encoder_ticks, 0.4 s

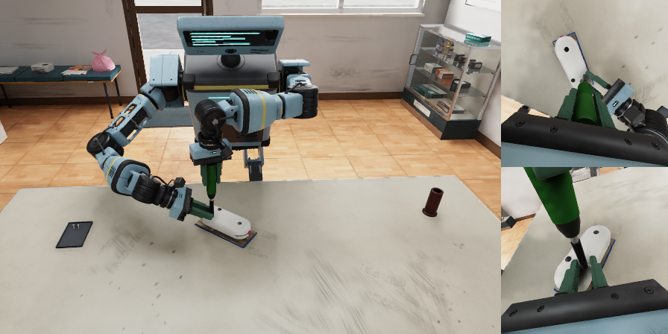R joints 83 42 -61 92 -65 55 -65, 537 -83 67, 0 88 -48, 100 0 0, 21. L joints 131 -1 -91 68 101 -91 89, 536 -69 194, 1 -4 -100, 34 -94 4, 30. Torso joints 353. Camera 1402 -4 785, -84 5 -54, 6 100 0
2990,2521,1351,3090,1305,2672,1313,21,3540,2035,1011,2821,3194,1018,3062,30,353

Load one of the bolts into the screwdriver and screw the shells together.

2989,2520,1344,3085,1296,2674,1310,21,3542,2002,1002,2782,3189,999,3055,0,352
